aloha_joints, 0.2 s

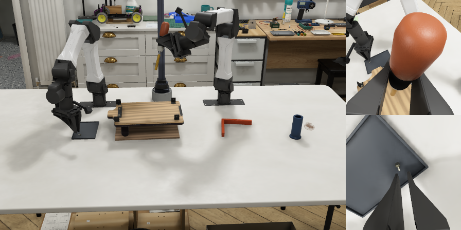R joints -19 8 117 52 90 103, 369 -358 29, 4 -1 -100, 85 -53 4, 12. L joints 32 -1 84 68 26 97, 232 -9 363, -29 -87 -39, -81 44 -38, 29. Camera 1876 -40 835, -90 5 -44, 5 100 0
[0.557, -0.017, 1.472, 1.189, 0.460, 1.692, 0.39, -0.325, 0.143, 2.050, 0.909, 1.569, 1.803, 0.16]

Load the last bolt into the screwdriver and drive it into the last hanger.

[0.557, -0.017, 1.472, 1.189, 0.460, 1.692, 0.25, -0.325, 0.147, 2.050, 0.909, 1.569, 1.803, 0.16]
